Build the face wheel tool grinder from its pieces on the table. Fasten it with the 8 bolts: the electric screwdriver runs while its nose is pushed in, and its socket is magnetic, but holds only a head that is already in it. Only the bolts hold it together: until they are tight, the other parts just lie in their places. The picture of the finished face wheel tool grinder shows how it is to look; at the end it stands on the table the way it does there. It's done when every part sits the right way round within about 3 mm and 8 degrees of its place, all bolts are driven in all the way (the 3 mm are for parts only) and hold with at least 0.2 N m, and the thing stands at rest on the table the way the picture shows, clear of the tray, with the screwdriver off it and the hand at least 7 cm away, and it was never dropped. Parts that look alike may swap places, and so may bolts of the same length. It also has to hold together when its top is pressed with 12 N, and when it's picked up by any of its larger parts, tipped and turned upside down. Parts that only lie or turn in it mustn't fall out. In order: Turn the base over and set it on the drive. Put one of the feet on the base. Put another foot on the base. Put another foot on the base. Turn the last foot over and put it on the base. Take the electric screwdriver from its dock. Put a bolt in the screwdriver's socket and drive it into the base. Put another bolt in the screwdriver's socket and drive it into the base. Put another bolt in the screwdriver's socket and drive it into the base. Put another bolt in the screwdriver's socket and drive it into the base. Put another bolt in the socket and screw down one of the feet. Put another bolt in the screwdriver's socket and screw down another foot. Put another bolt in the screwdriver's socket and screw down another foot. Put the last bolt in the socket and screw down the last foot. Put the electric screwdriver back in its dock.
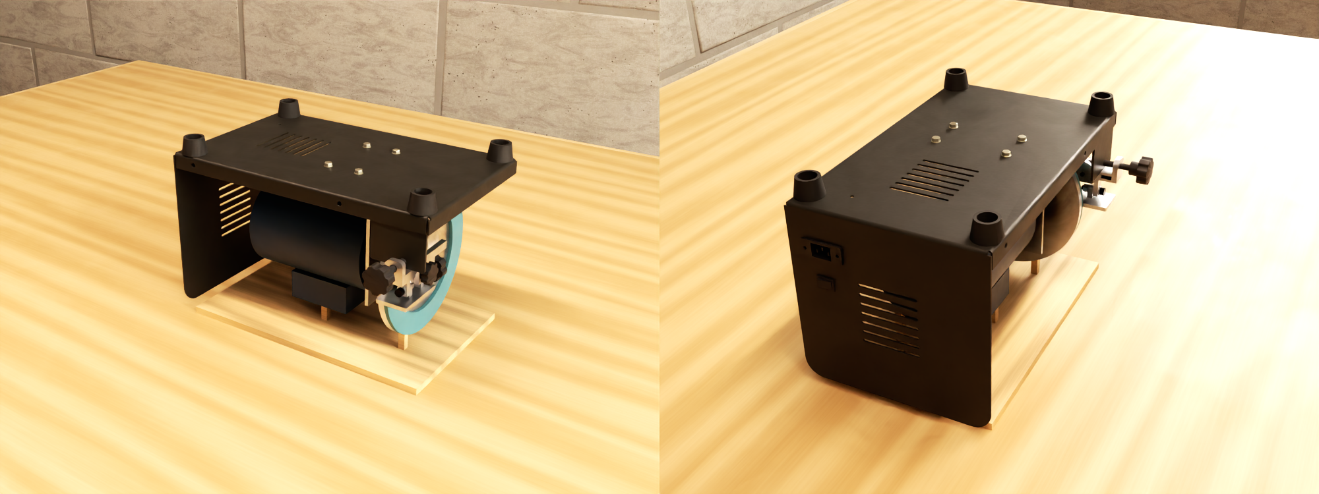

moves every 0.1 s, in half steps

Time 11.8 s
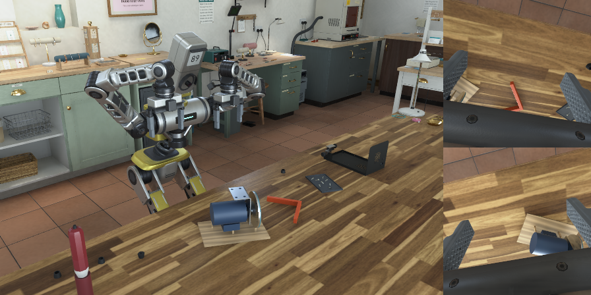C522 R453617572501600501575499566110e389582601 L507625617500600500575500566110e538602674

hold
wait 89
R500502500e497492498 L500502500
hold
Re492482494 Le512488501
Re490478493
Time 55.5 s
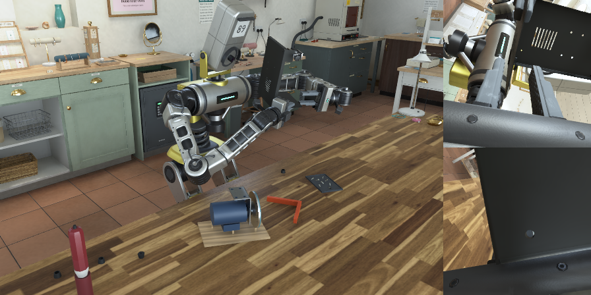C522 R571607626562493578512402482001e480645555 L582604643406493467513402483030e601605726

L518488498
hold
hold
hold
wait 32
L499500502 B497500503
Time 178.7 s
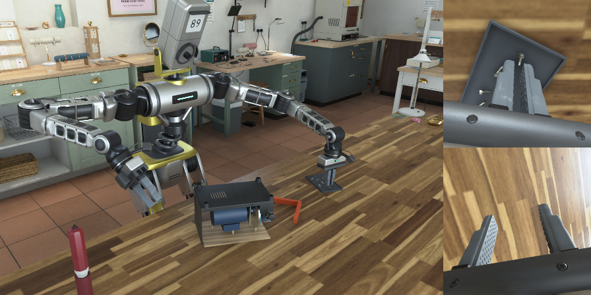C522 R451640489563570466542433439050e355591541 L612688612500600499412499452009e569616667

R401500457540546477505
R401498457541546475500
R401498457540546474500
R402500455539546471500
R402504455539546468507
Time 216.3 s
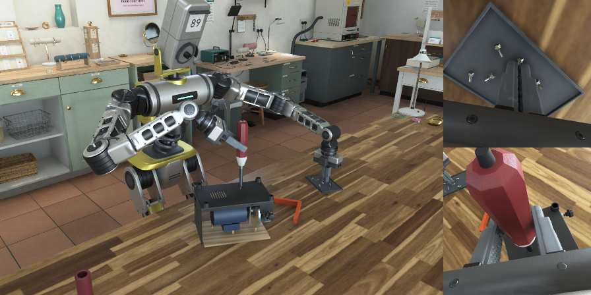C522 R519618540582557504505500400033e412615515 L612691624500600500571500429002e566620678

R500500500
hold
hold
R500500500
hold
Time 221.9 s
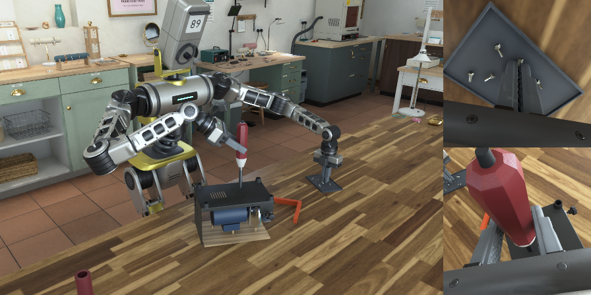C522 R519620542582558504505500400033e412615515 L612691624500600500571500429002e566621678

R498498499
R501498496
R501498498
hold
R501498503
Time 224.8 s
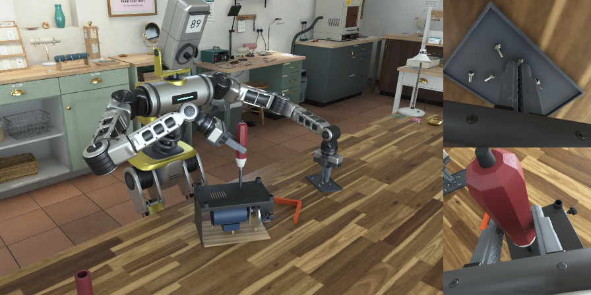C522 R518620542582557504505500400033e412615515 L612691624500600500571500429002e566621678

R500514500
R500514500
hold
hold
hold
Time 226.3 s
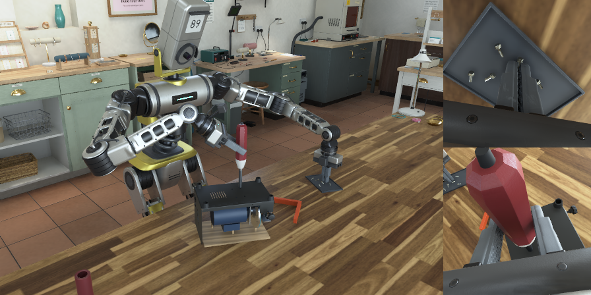C522 R518621542582557504505500400033e411616515 L611691624500600500571500429002e566621678

hold
hold
hold
hold
L500500500
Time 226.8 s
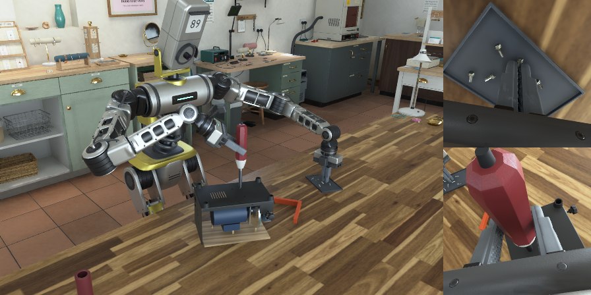C522 R518621542582557504505500400033e411616515 L611691624500600500571500429002e566621678

R501510498 L498482499499502497500
R501512498 L495454494502506494500
L479448474504518483500
R503512499 L458462452509534470500
L445478438513544460500
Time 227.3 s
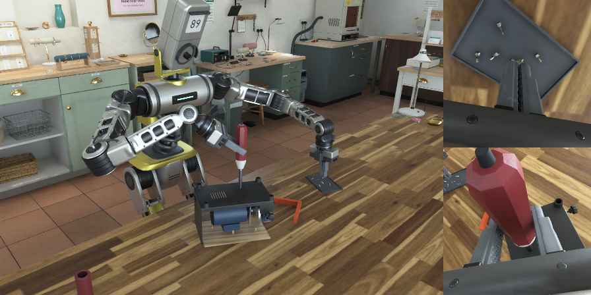C522 R518621542582557504505500400033e411616515 L606683619513599502560494420002e566618681

L443484434514546459500
R501512498 L443482434511546459500
L444478437508546457500
L445470438506546456500
L447464439504546455500
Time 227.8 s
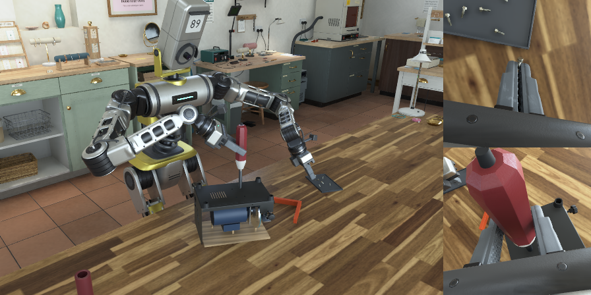C522 R518621542582557504505500400033e411616515 L591676603551586497517487402002e566621676

R503512499 L449458443502546455500
L448452445499544456500
L445452443496544453500
L441456441493544454500
L436462437490542454500
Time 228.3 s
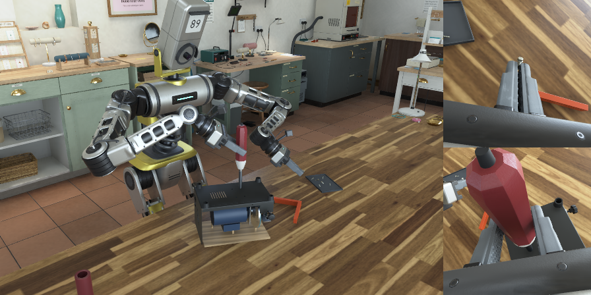C522 R518622542582557504505500400033e411617515 L576664588576557468470487405002e566625670

L431464434487542455500
L425466432486542454500
L420470429483542454500
L433472428482538459500
L454474430485532465500e495504461
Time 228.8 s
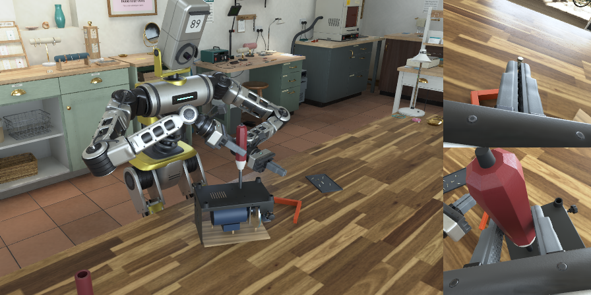C522 R518622542582557504505500400033e411617515 L557656569573519434434496425002e563632660

L482476442490522479500
L507482458497510491500
L516492477
hold
hold
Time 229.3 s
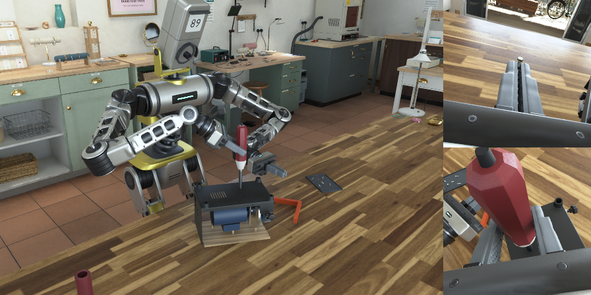C522 R518622542582557504505500400033e411616515 L556652560568509427427500432002e563631655

hold
hold
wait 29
R503490499
R504462501
R530450506500488500500
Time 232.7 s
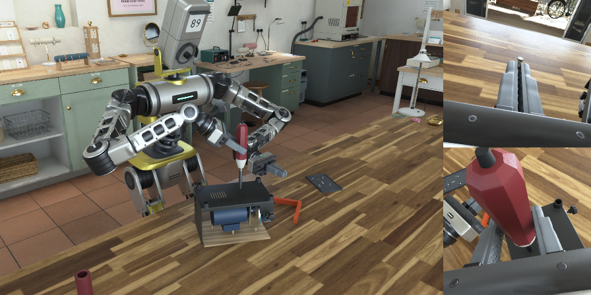C522 R519619542581558504505500400033e412615515 L556652560568509427427500432002e563631655

R561448513501474498500
R589464519501468498500
R600474524501474498500
R600480534
R596482544498504499500
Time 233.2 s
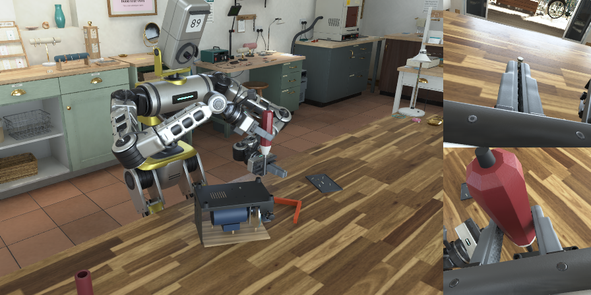C522 R541610547579557522526501403033e436610517 L556652560568509427427500432002e563631655

R588484548498520499500
R580484550499532497500
R556496538499530497500
R529512522499518497500
R510514507501508498500
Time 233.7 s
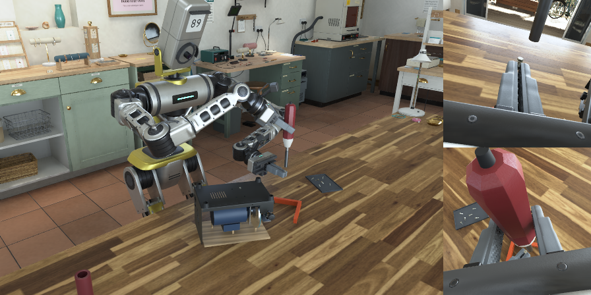C522 R559609558582557505507500400033e454606525 L556652560568509427427500432002e563631655

R502506501500504500500
hold
hold
hold
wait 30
R498500503
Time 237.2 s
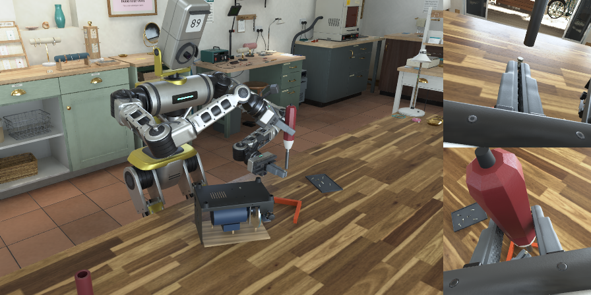C522 R559610558582557504505500400033e455606525 L556652560568509427427500432002e563631655

R499506509
R498510513
R498510513
R496506509
R498504503 L500498500
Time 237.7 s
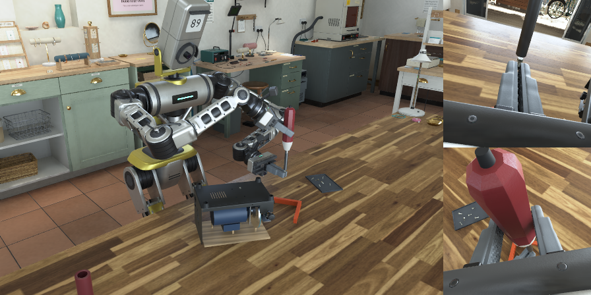C522 R559613561582557504505500400033e455608526 L556652560568509427427500432002e563631655

R500504500
hold
R499502502
hold
R497502501
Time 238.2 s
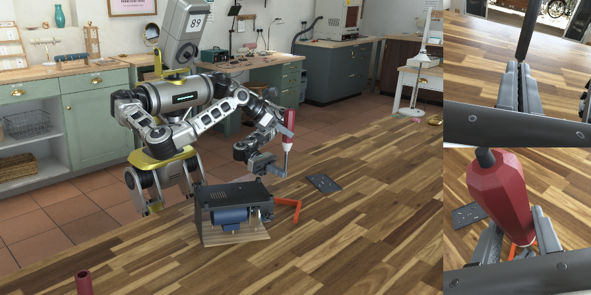C522 R559613561582557504505499400033e455608526 L556652560568509427427500432002e563631655

R498500499
R499500497
R500502500
hold
R500504500
R500506500
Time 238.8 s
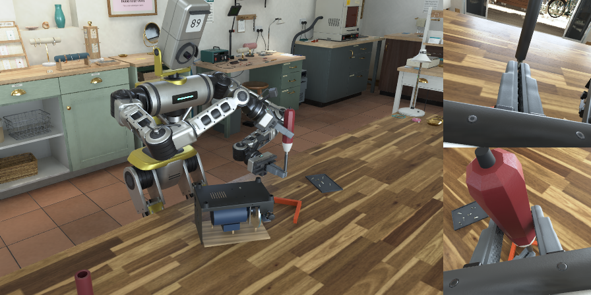C522 R559614561582557504505500400033e455608526 L556652560568510427427500432002e563631655

R500510500
R499510502
hold
R499506502
hold
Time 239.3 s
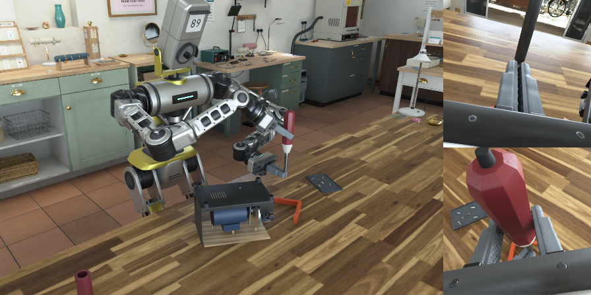C522 R559615561582557504505499400033e455609526 L556652560568510427427500432002e563631655

R497506501
R497506501
R499506502 L500496500498500499500
L500496500
R499506502
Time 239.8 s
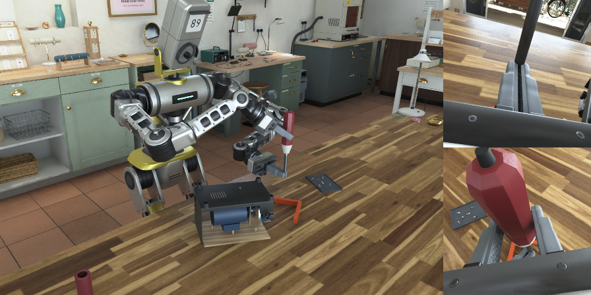C522 R558615561582557504505499400033e454610526 L556652560568510427427500432002e563631655

R499506502
R499502502
R500496500
R500492500
hold
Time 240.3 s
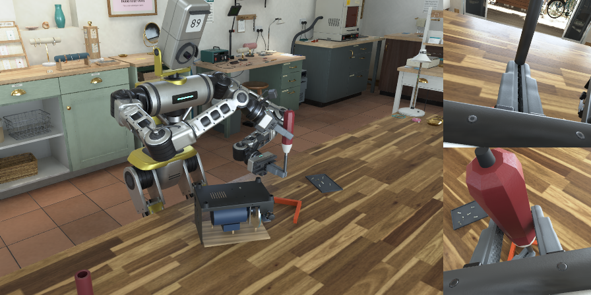C522 R558615561582557504505500400033e455609526 L556652560568509427427500432002e563631655

hold
hold
hold
hold
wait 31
L500500500500500500515
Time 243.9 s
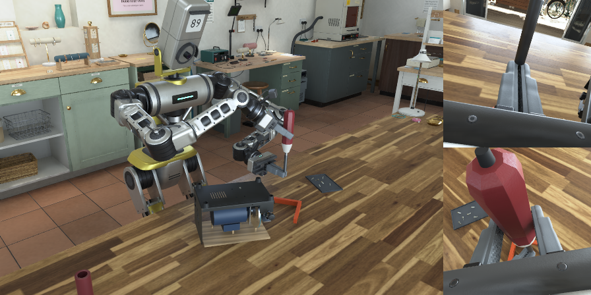C522 R558615561582557504505499400033e455609526 L556652560568509427427500432002e563631655

hold
hold
L491504516501498503500
L479510541500496507500
R490490493 L497518558498486521500
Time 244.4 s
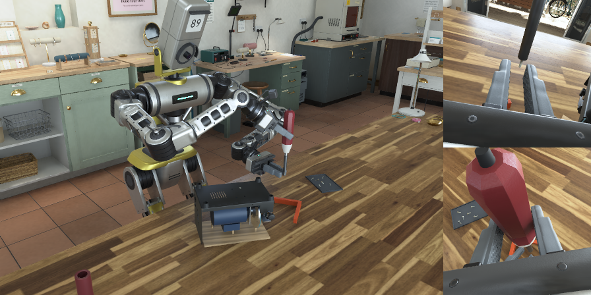C522 R558615561582558504505500400033e455609526 L554653564568511428428498431017e563631657

R476480481 L538524565497474539500
R457478461 L566526567495466553500
R437486443 L570528567495462557497
R426494435 L569528566496460555500
R423496433 L565528564497460554497
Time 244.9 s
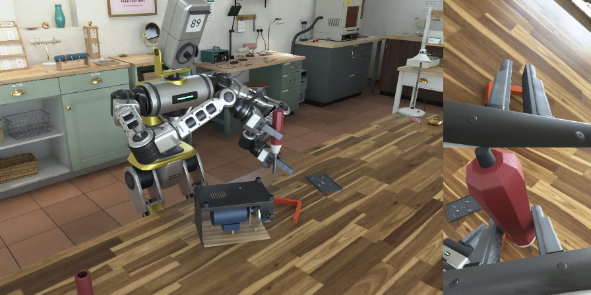C522 R546611550582557504505500400033e442609519 L569660581575542449459469414014e564628671

R423496433e407502470 L565528564495460553500e508458549
R424496431 L563530567495458553500
R424496431 L561528566495456550500
R424496431 L557528566495454550500
R426500435501500498500 L554526563494454547500
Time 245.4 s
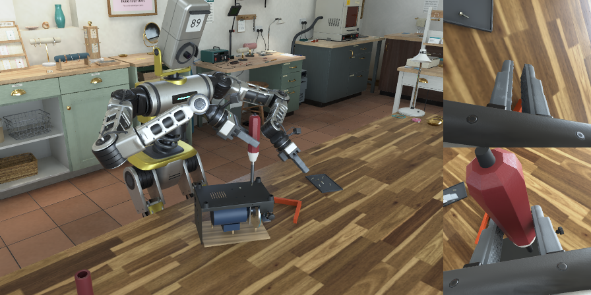C522 R525611532582557504505500400033e417610513 L586667599563574474513458410011e565618683

R433508442 L552524562496452545500
R455518460 L549524563495450543500
R477526480 L548524562495448543500
R495522494 L546524560495446543500
L544522559496446541500
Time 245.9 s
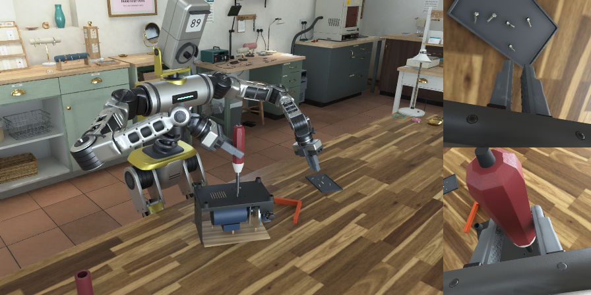C522 R515616523582557504505500400033e403612515 L599674615536593494567470432011e564613688

R500500500 L543522558497446539500
L541522557497446539500
L535530551498452535500
L529544539498462528500
L519552525498474518500
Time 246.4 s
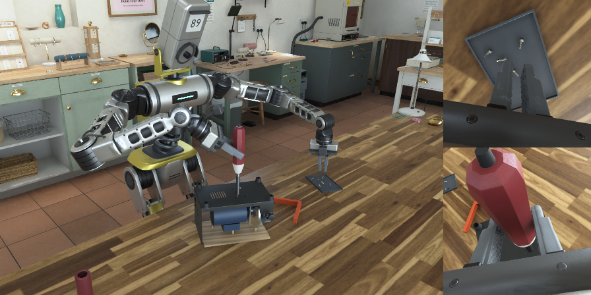C522 R515616523582557504505500400033e403612515 L609681628504600501595497470011e565615686

L509548511499488509500
L502530504
L500512500
L500502500
hold
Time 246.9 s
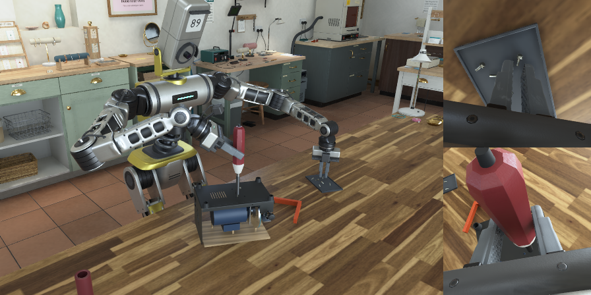C522 R515616523582557504505500400033e403612515 L610689630500600500597500475011e565618683

hold
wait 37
R497498508 L500506500
R495498518 L499512497498498499500
R495500521 L499514497
R497504515 L501512498
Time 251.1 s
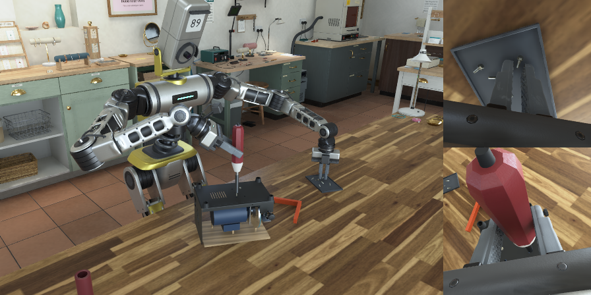C522 R515616526582557504505500400033e403612515 L610691629500600500597500476011e565618683

R499506509 L500508500
R499506504 L499504502500500500497
R499504502
L500502500501500498497
R501500498
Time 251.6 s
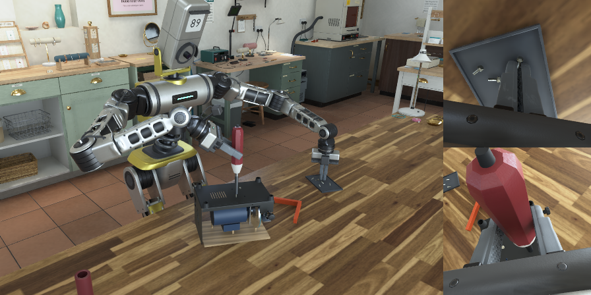C522 R514618526582557504505500400033e403613515 L610691629501600500597499476002e564619683

L500502500500500500497
hold
R499498502
L502500501500500500507
R497498501
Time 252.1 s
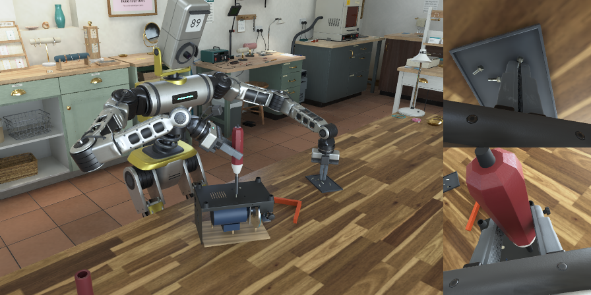C522 R514618526582557504505500400033e403613515 L610691629500600500597500476002e565619683

R498500499
R501498498
R503500499
R501498503
R498498503
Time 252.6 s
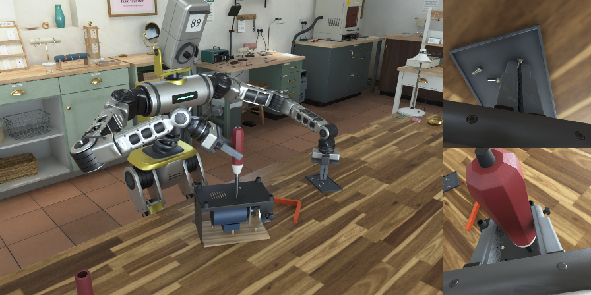C522 R515618527582557504505500400033e403613515 L610691629500600500597500476002e565619683

R497498501
R498500499
hold
R500500500
hold
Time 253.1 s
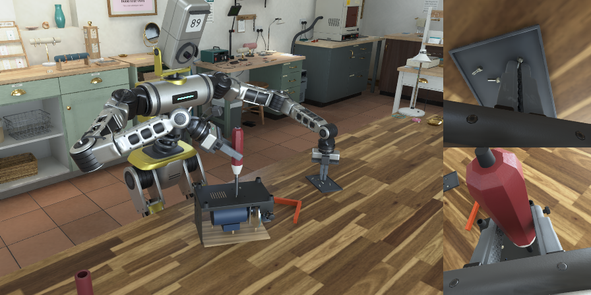C522 R514619526582557504505500400033e403613515 L610691629500600500597500476002e565619683

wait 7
R500500500
R500502500
R499502502
R498502503
R497500501
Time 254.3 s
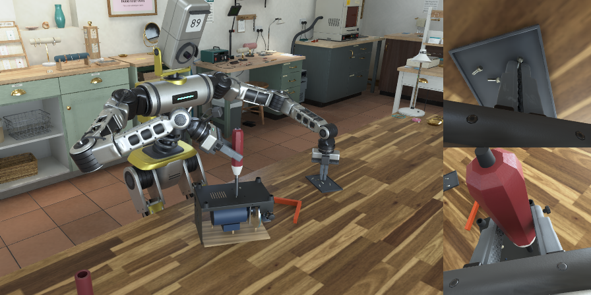C522 R514619527582557504505500400033e402613515 L610691629500600500597500476002e564619683

R498500499
R501498498
R502498501
hold
R498498503
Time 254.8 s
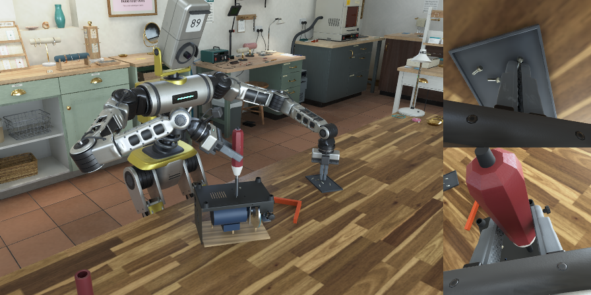C522 R515619526582557504505500400033e402614515 L610691629500600500597500476002e564619683

R497498501
R498498496
R501498498
R502500501
hold
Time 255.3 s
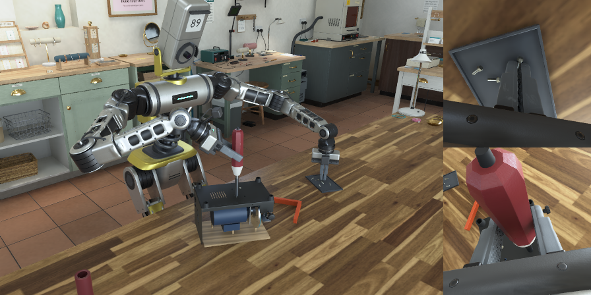C522 R515619526582557504505500400033e402614515 L610691629501600500597500476002e565619683

R496500502
R497500501
R499500497
hold
hold
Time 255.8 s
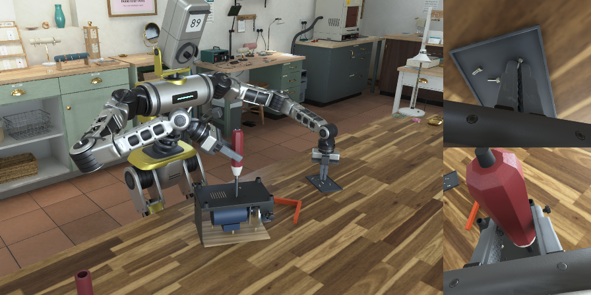C522 R514620526582557504505501400033e402614515 L610691629500600500597500476002e564619683

R500498500
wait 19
R500500500
R499504502
R499508502
R500512500
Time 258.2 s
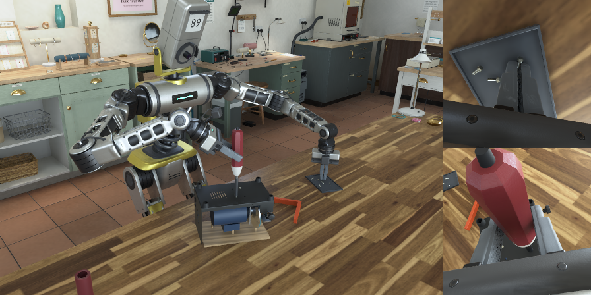C522 R514620527583556504505500400033e402614515 L610691629501600500597499476002e565619683

R500514500
R501512498499500502500
Re498496499
R503510499
hold
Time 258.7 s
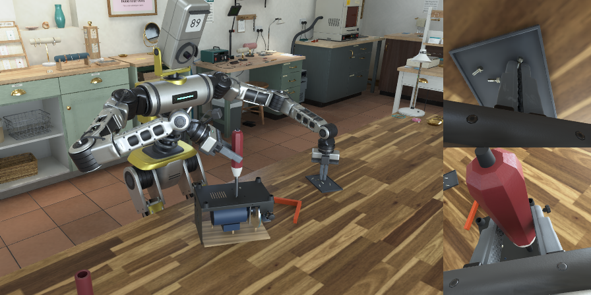C522 R514621527583556504505500400033e402613515 L610691630501600500597499476002e565619683

R500510500
hold
R501512498
hold
hold
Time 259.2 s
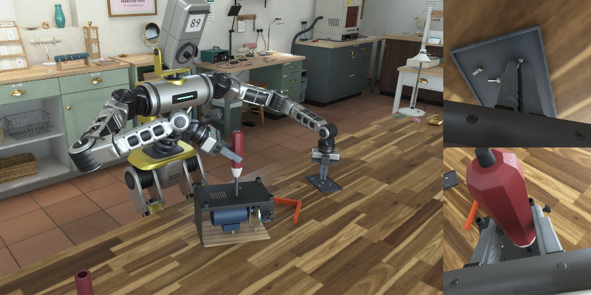C522 R514621527583556504505500400033e402613515 L610691630501600500597499476002e564619683

hold
hold
R500510500
hold
hold
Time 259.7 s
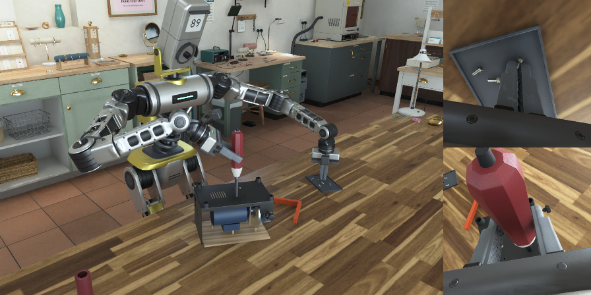C522 R514621527583556504505500400033e401613515 L610691630501600500597499476002e565619683

hold
hold
hold
hold
L499498497
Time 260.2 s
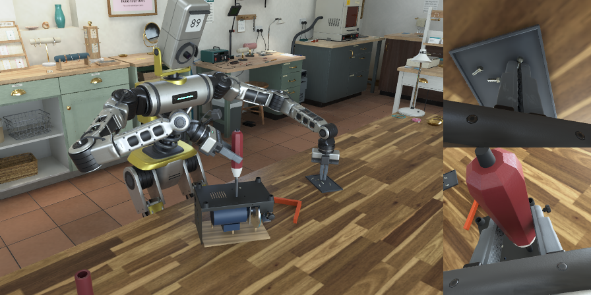C522 R514621527583556504505500400033e401613515 L610691630501600500597499476002e565619683

R501510498 L496476495501504498500
L492450490503510492500
R501510498 L483448476508526481500
L472466459512544472500
R501512498 L465484449515554467500e503494495
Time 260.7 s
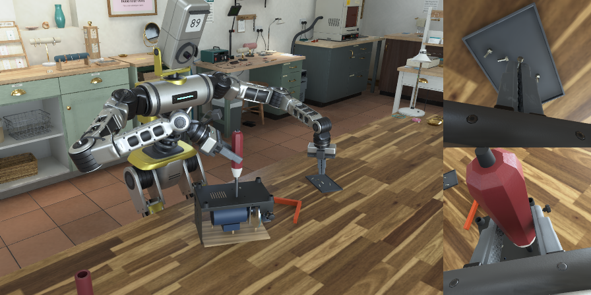C522 R514621527583556504505500400033e402614515 L607682625514599504590489458002e565616685

L463490448515556464500
L463488448516554462500
L461486447514554461500
L459484443512552462500
L456482441513552460500
